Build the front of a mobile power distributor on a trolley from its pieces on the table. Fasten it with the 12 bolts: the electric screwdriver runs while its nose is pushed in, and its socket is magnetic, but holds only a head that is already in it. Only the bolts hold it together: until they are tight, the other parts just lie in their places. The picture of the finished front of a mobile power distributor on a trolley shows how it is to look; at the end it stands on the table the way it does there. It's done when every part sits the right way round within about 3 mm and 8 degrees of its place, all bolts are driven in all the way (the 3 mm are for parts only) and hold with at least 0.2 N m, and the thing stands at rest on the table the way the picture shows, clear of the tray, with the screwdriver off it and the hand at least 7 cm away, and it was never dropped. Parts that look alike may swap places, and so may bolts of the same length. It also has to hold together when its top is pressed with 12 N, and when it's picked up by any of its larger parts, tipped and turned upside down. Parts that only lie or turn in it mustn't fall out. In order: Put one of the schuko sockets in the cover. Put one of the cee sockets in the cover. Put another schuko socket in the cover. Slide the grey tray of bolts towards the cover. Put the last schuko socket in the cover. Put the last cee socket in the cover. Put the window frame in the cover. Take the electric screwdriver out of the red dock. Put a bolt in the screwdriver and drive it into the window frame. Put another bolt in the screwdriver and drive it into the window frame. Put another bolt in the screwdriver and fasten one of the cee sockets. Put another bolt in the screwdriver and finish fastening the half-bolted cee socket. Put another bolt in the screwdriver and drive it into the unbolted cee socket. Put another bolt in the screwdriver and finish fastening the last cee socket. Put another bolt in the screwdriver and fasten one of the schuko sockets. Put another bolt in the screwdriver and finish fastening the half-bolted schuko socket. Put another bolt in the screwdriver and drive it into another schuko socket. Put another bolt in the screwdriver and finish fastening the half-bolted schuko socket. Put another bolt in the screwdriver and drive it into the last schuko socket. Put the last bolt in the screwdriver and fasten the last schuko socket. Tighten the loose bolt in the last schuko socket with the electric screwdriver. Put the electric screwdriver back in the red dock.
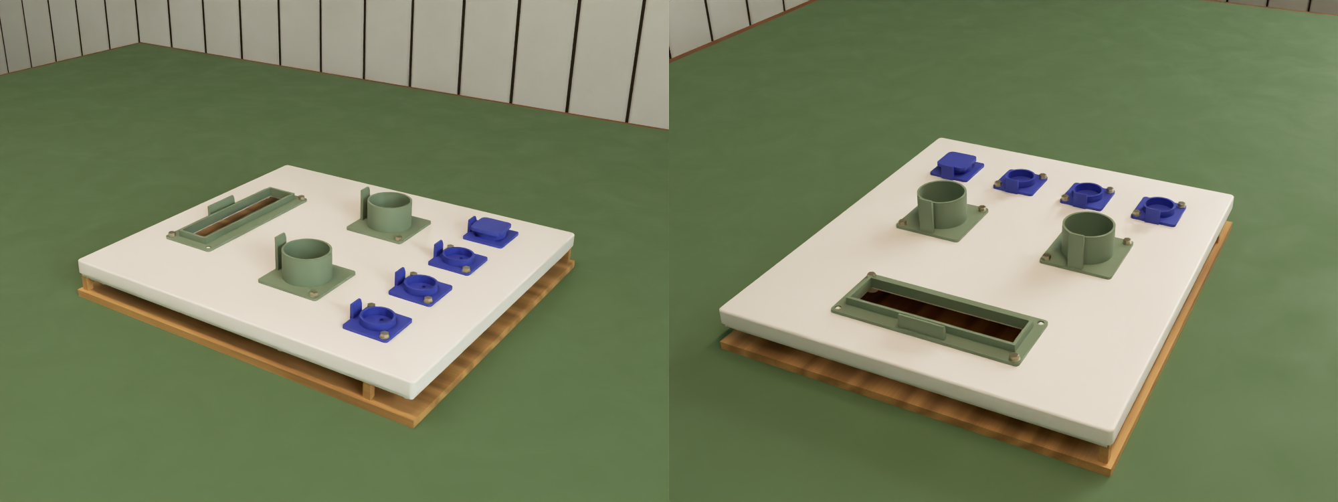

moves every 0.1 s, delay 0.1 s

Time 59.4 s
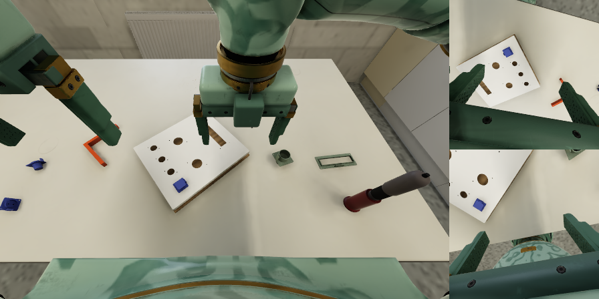C557 R504563295501600500600499499110e575515305 L448539285501600498400501500110e381510282 E500557

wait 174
E502500
E519501
E545502
E569502
E576502
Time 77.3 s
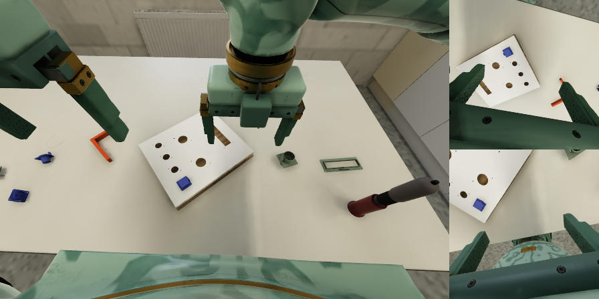C557 R510563294501600500599499489110e582515297 L453539291500600498401501510110e387510294 E506558

E558502
hold
hold
hold
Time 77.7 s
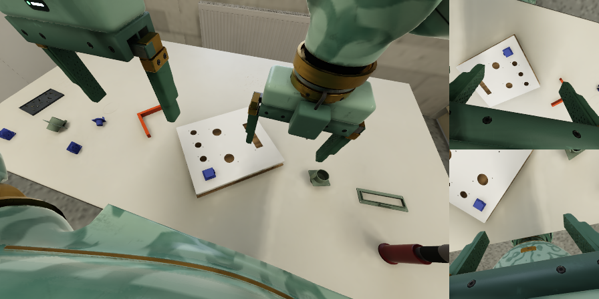C558 R524563290501600499594499466110e594515275 L468539299500600498406501533110e404510318 E519558

hold
hold
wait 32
E490500
E466500
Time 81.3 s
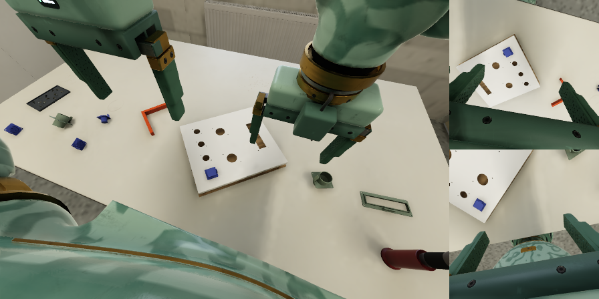C558 R524563290501600499594499466110e594515275 L468539299500600498406501533110e404510318 E520558

E439500
E425500
E433500
hold
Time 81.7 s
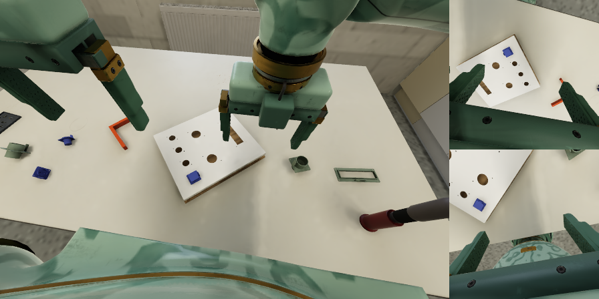C558 R508563295501600500600499492110e580515300 L451539289501600498400501507110e385510290 E504558

hold
hold
hold
hold
hold
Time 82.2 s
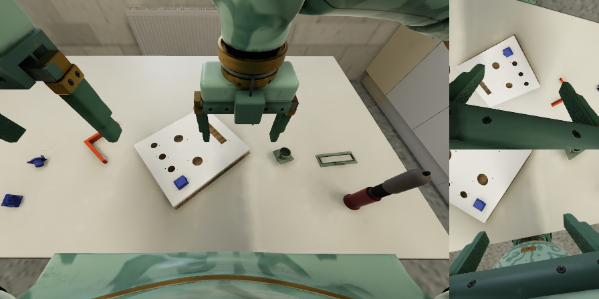C558 R504563295501600500600499499110e575515305 L448539286501600498400501500110e382510282 E500558

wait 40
E505500
E524500
E547500
E560500
E551500
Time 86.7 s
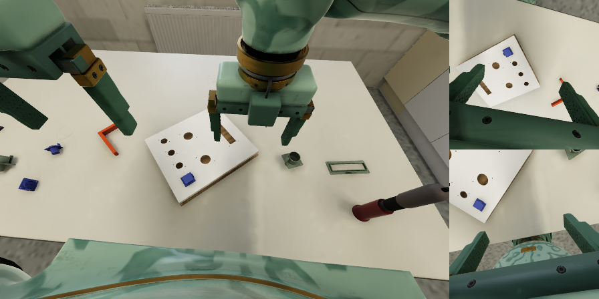C558 R513563294501600500599499484110e585515293 L456539293500600498401501515110e390510299 E509558

hold
hold
hold
hold
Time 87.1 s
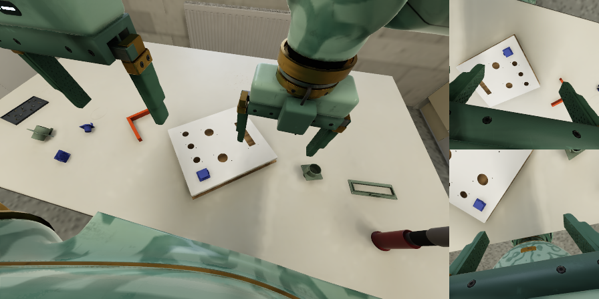C558 R519563292501600499596499474110e591515283 L462539297500600498403501526110e398510310 E515558

hold
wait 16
L499500501500500500460
L493505507500497500500
R500499499 L485511515500495500500
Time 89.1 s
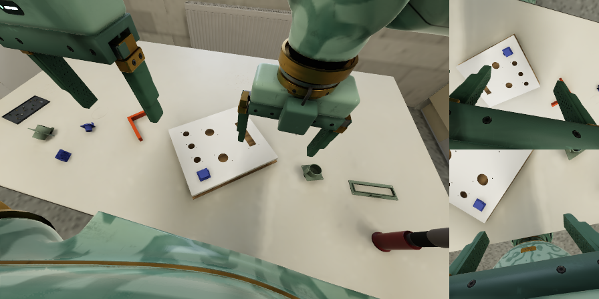C558 R519563292501600499596499474110e591515283 L461540298500600498403501524070e396511309 E515558

L476516522500493500500
L470519526500490500500
L464521527500489500500
L460523526501489500500
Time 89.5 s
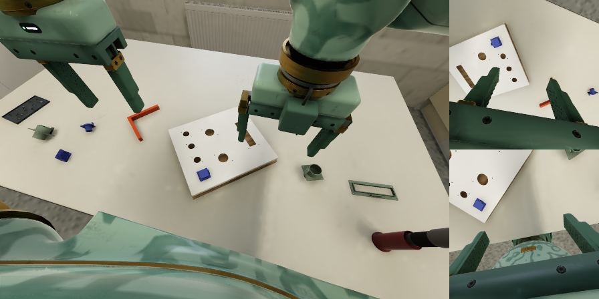C558 R519563292501600499596499473110e591515283 L448548309501600497401501511070e382519300 E515558

L456523524501489501500
L454523521501489501500
L453523517501489501500
L452524514501488501500
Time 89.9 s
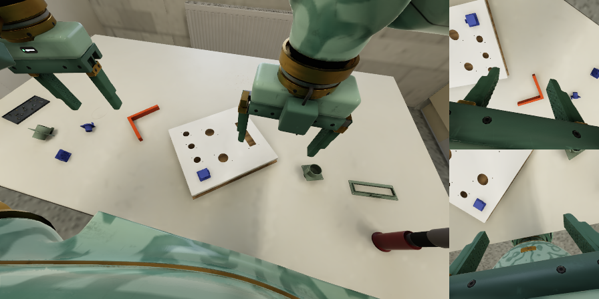C558 R519563292501600499596499474110e591515283 L428559318501600498400501494070e369527284 E515558

L451524511501488501500
L451525508500488501500
L452526506500488501500
R500500500 L452527503501487501500
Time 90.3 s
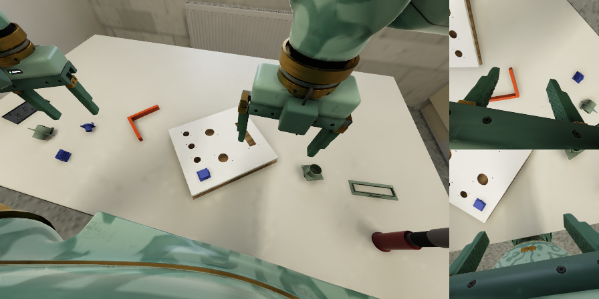C558 R519563292501600499596499474110e591515283 L407570322501600498403501477070e362533267 E515558

L452528501501487501500
L453529500501486501500e496510468
L454530497501485501500
L456531494500485500500
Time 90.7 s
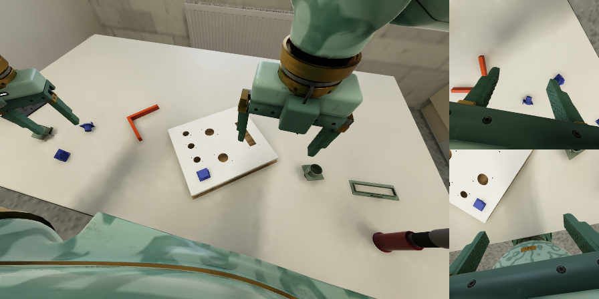C558 R519561291501600499596499474110e591514283 L386581320501600498410500457070e360535252 E515558

L458530493500485500500e500508476
Re500497498 L459531494500484501500
L461530499501485501500e500508489
L463527502501487501500
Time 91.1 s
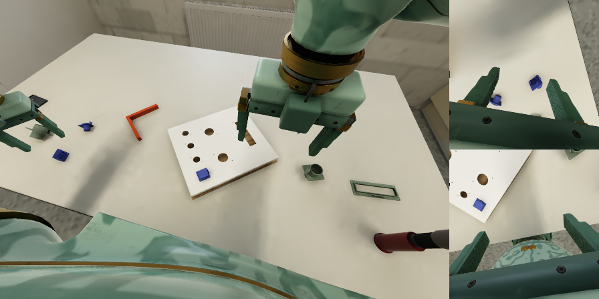C558 R519562292501600500596499473110e591515283 L368596319502600499421500438070e360539245 E515558

L467522504500490501500
L474515506500492501500
L486508504
Le500505500
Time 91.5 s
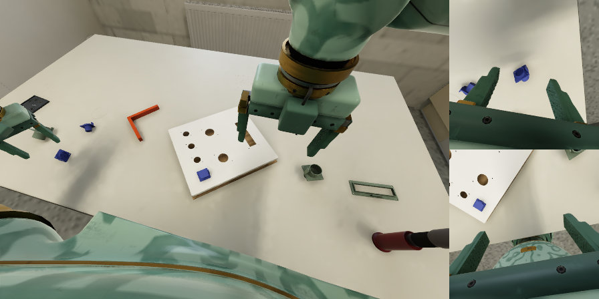C558 R519563292501600499596499473110e591515283 L357603320501600498429500429070e360540246 E515558

L500499500501500500500
hold
hold
hold
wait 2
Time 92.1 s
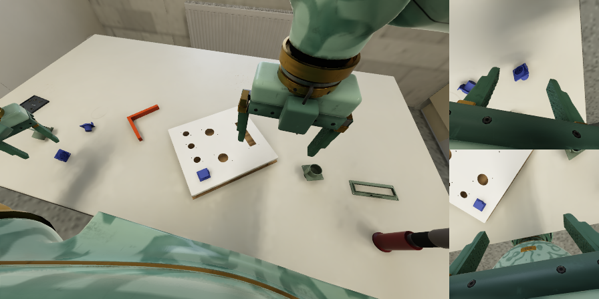C558 R519562292501600499596499474110e591515283 L357603320501600499429500429070e360541246 E515558

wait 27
B494500500
B481500500
B467500501
B454500501
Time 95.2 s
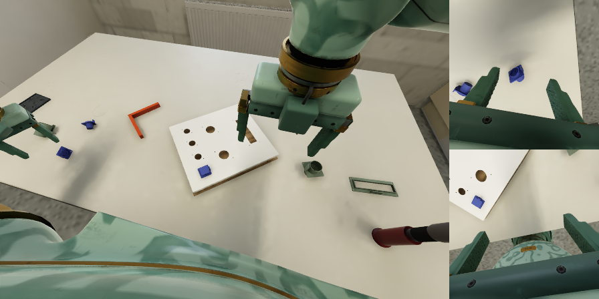C558 R519562291501600499596499474110e591515282 L356603320501600499429500429070e360541245 E515558

B447500501
B446500501
B451500501
B462500500
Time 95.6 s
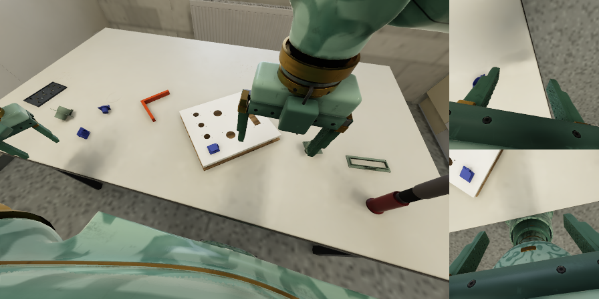C558 R519562292501600500596499473110e591515284 L357603320501600499429500429070e360541246 E515558

B476500500
hold
hold
hold
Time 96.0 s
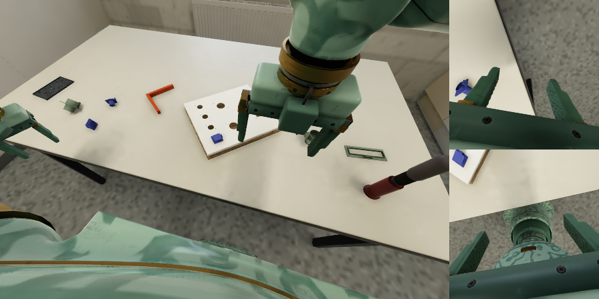C558 R519562292501600499596499473110e591515283 L357603320501600499429500429070e360541245 E515558

hold
hold
hold
L500500500
